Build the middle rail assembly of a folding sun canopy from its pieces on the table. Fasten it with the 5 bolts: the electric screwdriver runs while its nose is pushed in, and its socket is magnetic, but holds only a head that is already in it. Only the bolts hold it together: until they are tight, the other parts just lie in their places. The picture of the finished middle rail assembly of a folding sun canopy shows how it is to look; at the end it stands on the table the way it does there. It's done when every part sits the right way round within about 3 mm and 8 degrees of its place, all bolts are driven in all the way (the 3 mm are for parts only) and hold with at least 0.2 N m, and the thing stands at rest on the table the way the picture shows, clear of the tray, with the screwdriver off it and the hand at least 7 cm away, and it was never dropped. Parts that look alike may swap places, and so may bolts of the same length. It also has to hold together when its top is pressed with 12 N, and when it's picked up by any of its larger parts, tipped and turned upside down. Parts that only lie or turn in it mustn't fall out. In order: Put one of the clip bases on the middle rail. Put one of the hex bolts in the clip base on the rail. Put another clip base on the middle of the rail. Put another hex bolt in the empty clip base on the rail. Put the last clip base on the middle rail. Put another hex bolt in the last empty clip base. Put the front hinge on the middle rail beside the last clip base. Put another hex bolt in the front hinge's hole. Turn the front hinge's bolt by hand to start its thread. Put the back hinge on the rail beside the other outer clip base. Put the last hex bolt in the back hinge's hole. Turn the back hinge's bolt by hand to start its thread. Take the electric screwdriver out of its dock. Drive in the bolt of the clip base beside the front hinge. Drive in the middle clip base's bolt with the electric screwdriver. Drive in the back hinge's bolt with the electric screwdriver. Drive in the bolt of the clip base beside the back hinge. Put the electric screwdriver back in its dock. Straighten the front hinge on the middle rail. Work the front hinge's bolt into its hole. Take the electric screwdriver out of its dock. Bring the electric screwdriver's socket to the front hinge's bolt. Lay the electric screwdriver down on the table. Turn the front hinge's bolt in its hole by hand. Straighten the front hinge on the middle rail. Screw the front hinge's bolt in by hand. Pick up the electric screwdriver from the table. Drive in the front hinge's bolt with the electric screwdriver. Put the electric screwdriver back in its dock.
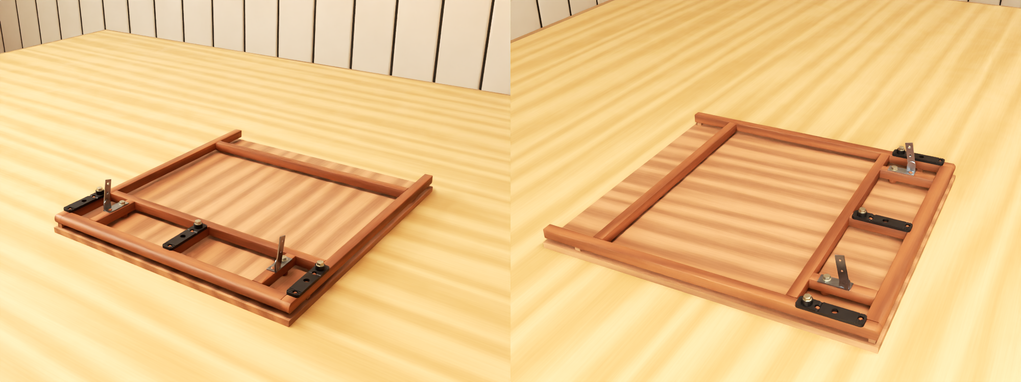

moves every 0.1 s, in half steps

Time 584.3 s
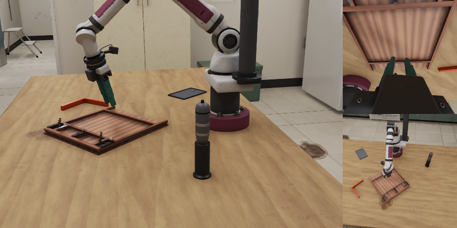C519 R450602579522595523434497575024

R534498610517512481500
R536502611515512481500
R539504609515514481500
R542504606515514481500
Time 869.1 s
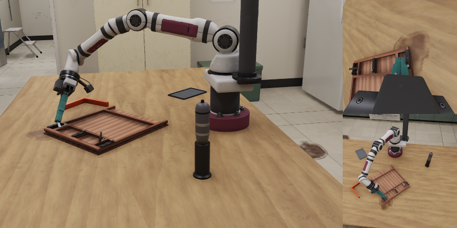C519 R405614567485572432445551566000

R500498498505498505500
R500498498506498508500
R500500498506498510500
R502500498506498510500
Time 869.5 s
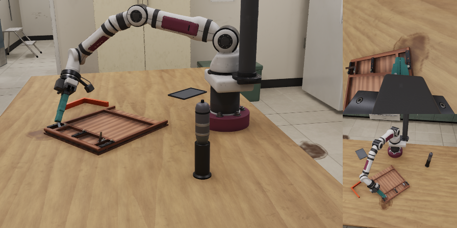C519 R405614566482574435441545567000

R502500498506498510500
R502498498506496510500
R502498498508496510500
R502498498508496510500
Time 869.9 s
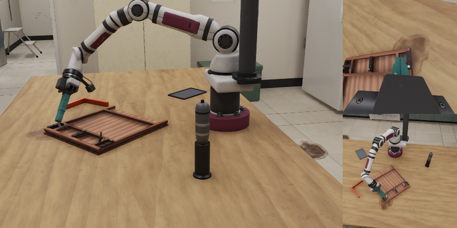C519 R406614566477575438436537568000

R500498498508496510500
R500498498508496510500
R502498498508498510500
R504498499508498510500
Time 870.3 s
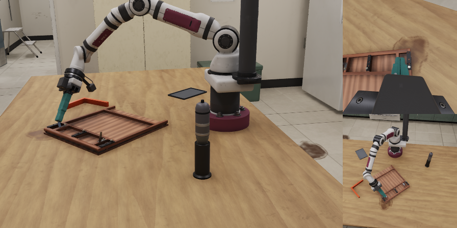C519 R406613566473577442432528568000

R502498498508496510500
R502498498509496512500
R502498498509496512500
R502498498509496512500
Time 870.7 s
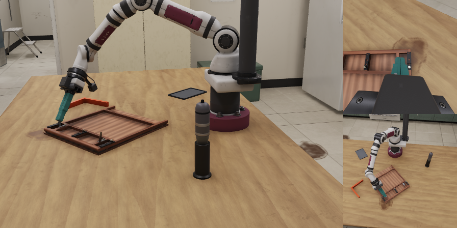C519 R406613566468578446428517568000

R500498498508496510500
R501498496508496510500
R501498496509496512500
R502500498509496512500
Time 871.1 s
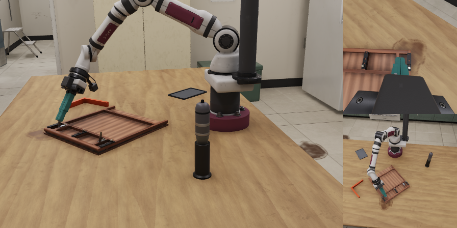C519 R407613565463578450426507566000

R502500498508496512500
R502500498506498510500
hold
R500500500502500500500
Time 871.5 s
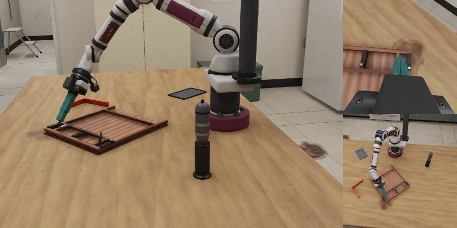C519 R407613565459578453424500566000

hold
hold
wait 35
R500498500
hold
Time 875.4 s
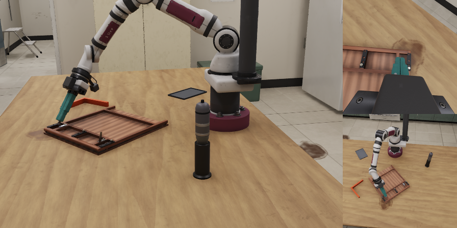C519 R407613565459578453424500566000

R500498500
R500496500
hold
R500496500
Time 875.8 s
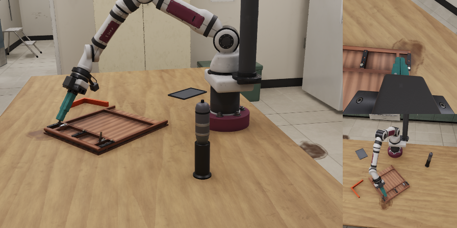C519 R407612565459578453424500565000

hold
hold
hold
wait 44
R500500500
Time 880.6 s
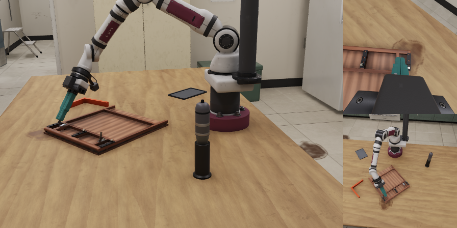C519 R407612565459578453424500566000

R500502500
hold
R500502500
R502502500500498502500
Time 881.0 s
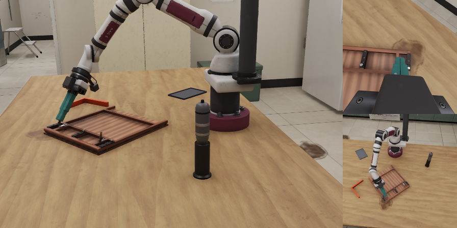C519 R407612565459578453424500565000

R502502500500494502500
R502500500498490502500
hold
hold
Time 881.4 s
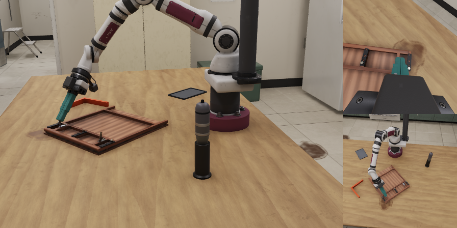C519 R407613565461577450421500562000

hold
hold
hold
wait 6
R500500498
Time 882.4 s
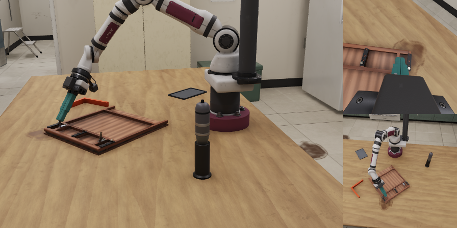C519 R407613565461577450421500562000

hold
R500500498
hold
R500502500
R498502500
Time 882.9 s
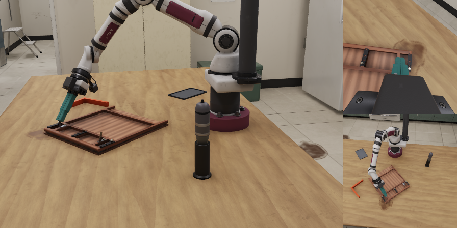C519 R407613565461577450421500562000

R498502500
hold
hold
hold
hold
hold
R498502500
R500502500
R500500500
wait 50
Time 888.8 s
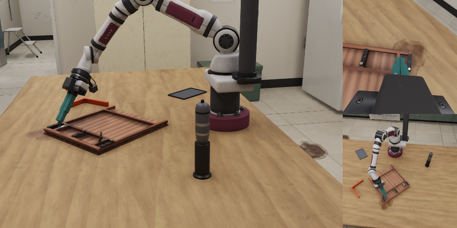C519 R407613564461577450421500562000

hold
hold
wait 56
R502500500502496500500
R502500500502492500500
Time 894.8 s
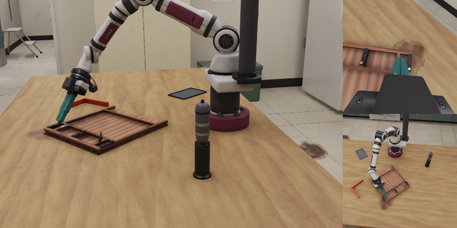C519 R407613564462577450420500560000

R502500498500492500500
R500500498500492500500
R500502500
hold
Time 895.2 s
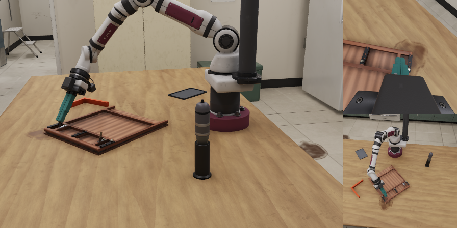C519 R407613564464577448418500557000

hold
hold
R502502500
hold
R500500500
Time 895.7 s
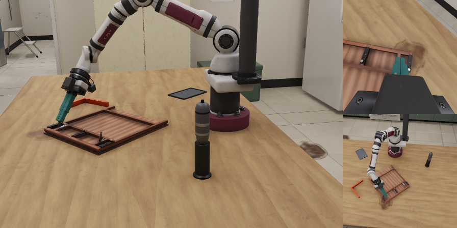C519 R407613564463577448418499557000

hold
hold
hold
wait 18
R502500500500500500514
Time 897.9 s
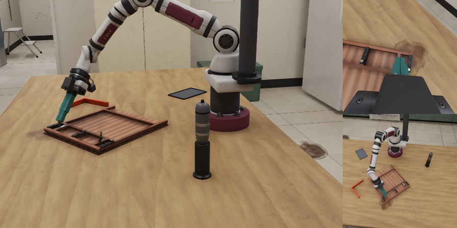C519 R407613564464577448418500557000

R502500500498500500511
hold
hold
hold
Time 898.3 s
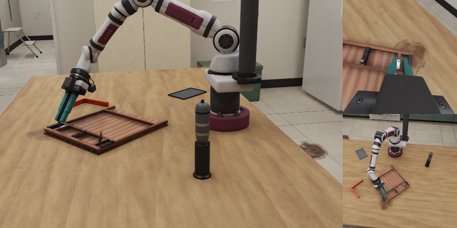C519 R407613564464577447418500557014

hold
hold
hold
hold
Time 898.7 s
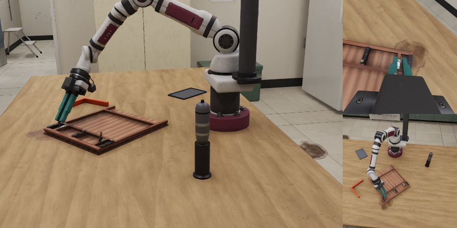C519 R407613564464577447418500557011

hold
hold
hold
hold
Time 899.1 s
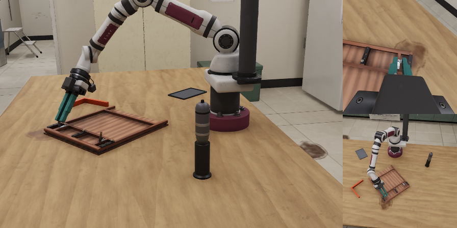C519 R407613564464577447418500557011

hold
hold
hold
R502498502
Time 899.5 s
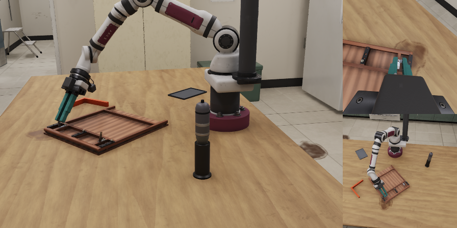C519 R407613564464577447418500557011

R501496504
R503492507
R505490507
R505488507
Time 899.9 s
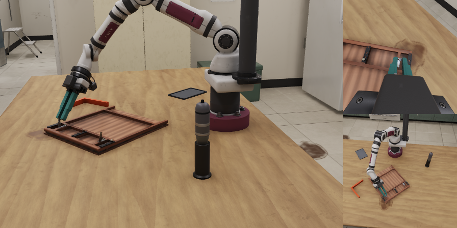C519 R408611566464577447418500557011

R505486507
R505484507
R505482507
R505484505
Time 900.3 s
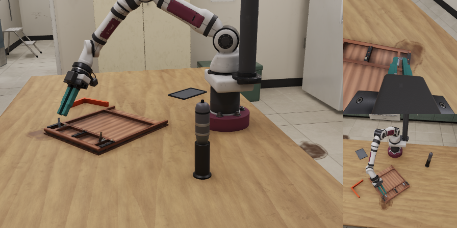C519 R409608567464577447418500557011

R503490503
hold
R500498500
hold
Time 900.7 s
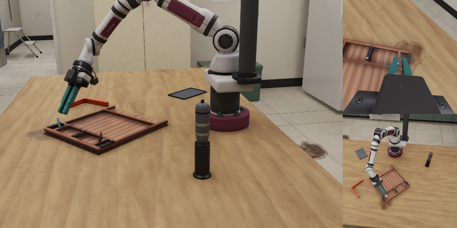C519 R409607567464577447418500557011

hold
hold
hold
hold
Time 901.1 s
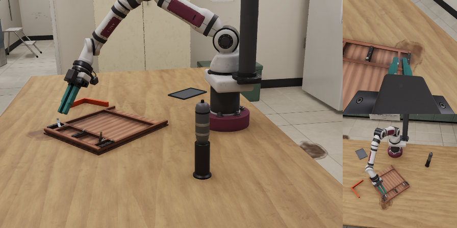C519 R409607567464577447418500557011

hold
hold
hold
hold
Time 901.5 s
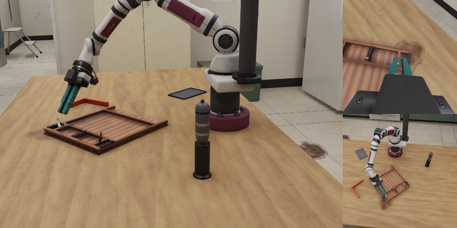C519 R409607567464577447418500557011

hold
hold
hold
hold
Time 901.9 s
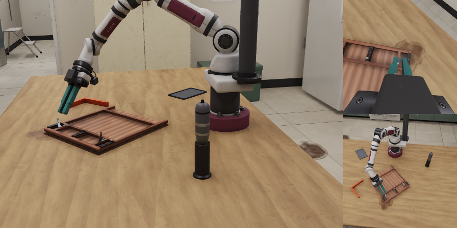C519 R409607567464577447418500557011

hold
hold
hold
hold
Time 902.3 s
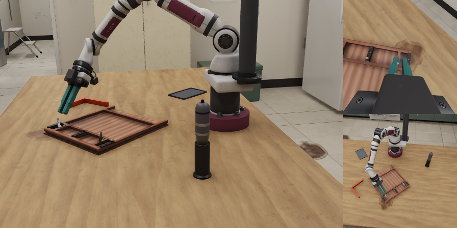C519 R409607567464577447418500557011

hold
hold
hold
hold
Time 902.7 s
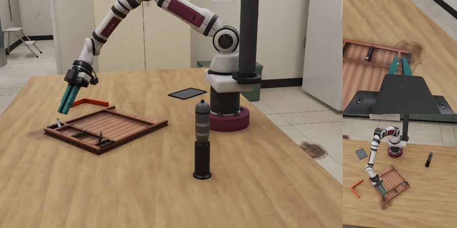C519 R409607567464577447418500557011

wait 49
R500498502
R500496502498500498500
R498494502494504490500
R495496505488510481500
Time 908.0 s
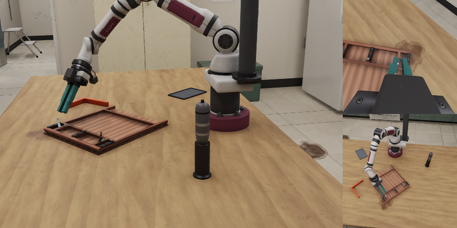C519 R409606568466577446419505558011

R492498508480516469505
R490500510475522457500
R489504512473524455500
R491508512476522460497
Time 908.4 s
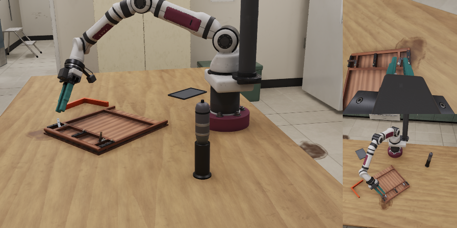C519 R407606570479575437435538566016

R494510509482516469500
R495508503490508481500
R498506502495504493500
R498504502498502498500
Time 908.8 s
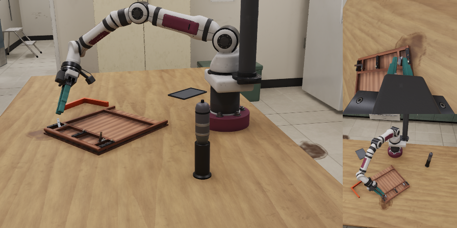C519 R406608571485573433444549567013

hold
hold
hold
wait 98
R500500500500500500497
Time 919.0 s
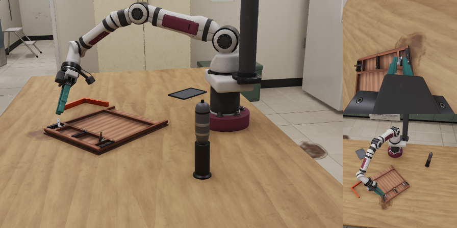C519 R406608571485573433444550567013

R500502500500502500506
R500504498
R498506498500504498500
R498510500501504496500
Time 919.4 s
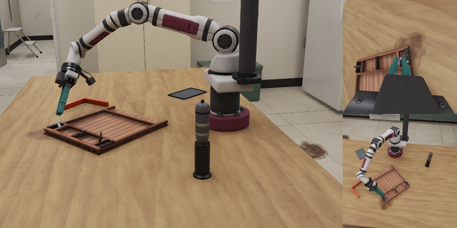C519 R406609571484573434446550568009

R500510500499506496500
R500508498
R498506498500504498500
R499506496
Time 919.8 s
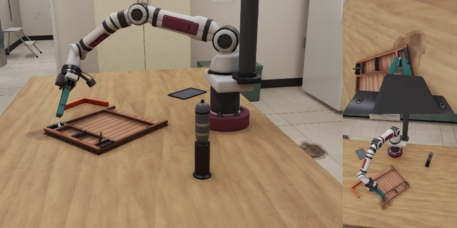C519 R406611570483573434449551569009

R499506496
R499504496
R499504496
R499504496
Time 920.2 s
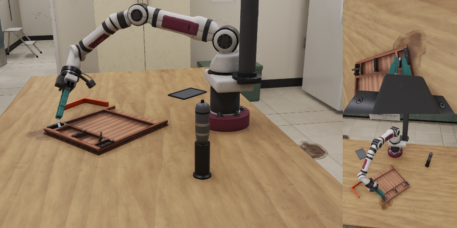C519 R405612569483573434450551570009

R499504496
R501504496
R501506496
R499506496
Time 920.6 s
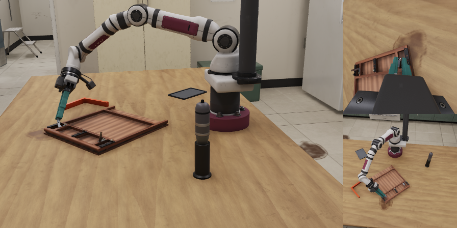C519 R405613569483573434450551570009

R499506496
R499504496
R499504496
R499504496
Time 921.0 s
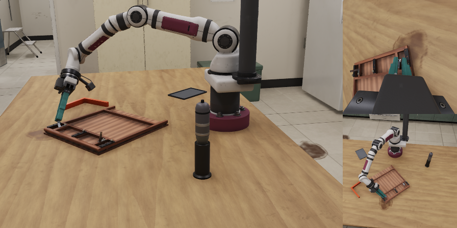C519 R405614568483573434450551570009

hold
R498502498
hold
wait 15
R500500500500500500491
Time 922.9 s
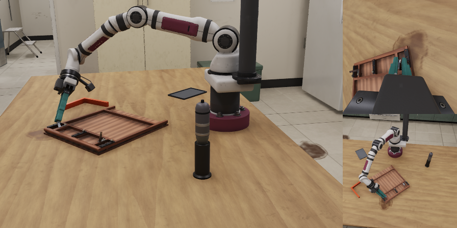C519 R405614567483573434450551570009

hold
hold
hold
hold
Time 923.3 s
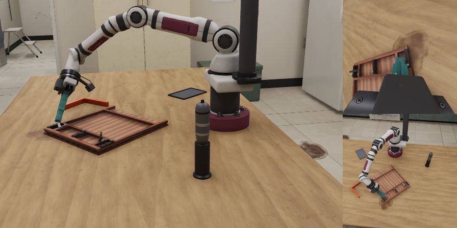C519 R405614567483573434450551570000

hold
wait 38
R500500500502498502500
R500500498503498505500
R502498498506498508500
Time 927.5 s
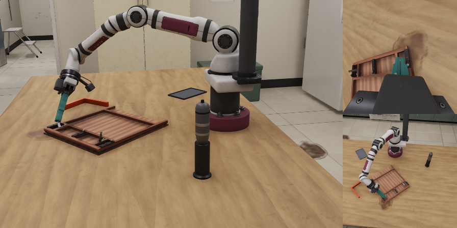C519 R405614567483574435448550570000

R502498498508496510500
R502498498508496510500
R502498498508496510500
R502498498508496510500
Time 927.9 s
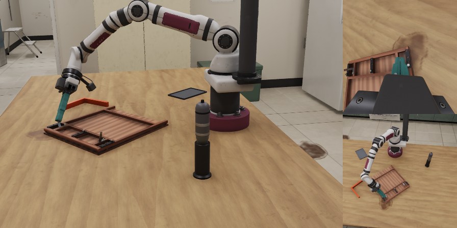C519 R405613567479576438443542571000

R502498498508496510500
R502498498508494510500
R501498496510494510500
R500498498509496512500
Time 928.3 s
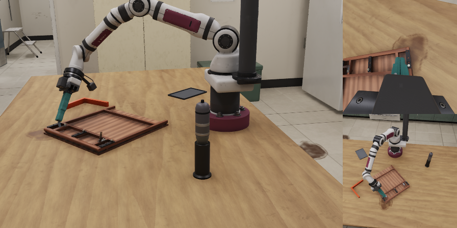C519 R406613566475578442438533571000

R502496498508496512500
R503498497508494512500
R501498496510494510500
R501498496509496512500
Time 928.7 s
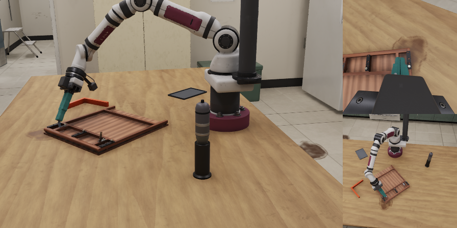C519 R406613566470579446433523570000

R502498498509496512500
R502498498509494512500
R502498498509494512500
R503500497509494512500
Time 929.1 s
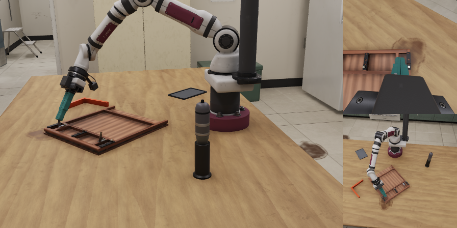C519 R407612566465579451429511569000

R503500497509494512500
R503498497510492510500
R504498499508490508500
R502500498505486505500
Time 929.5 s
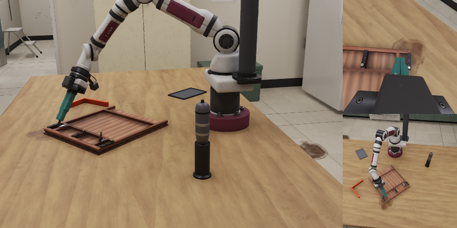C519 R407612565461580454424501565000

R502500498502482502500
R500500498500480502500
R503500497498480500500
R503500497498480500500
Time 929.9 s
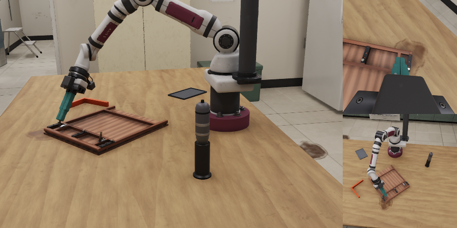C519 R408612565467579449416500554000

R502500498500480500500
R502500498500480500500
R500500498500482500500
R500500498500482502500
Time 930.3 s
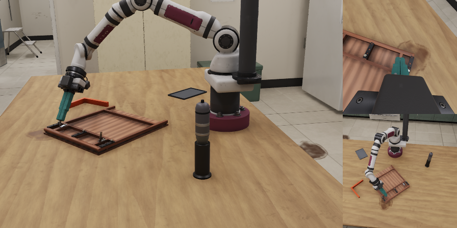C519 R408612564475579445409500542000

R500500498500482502500
R500498498500482500500
R502500498500484500500
R502500498500484500500
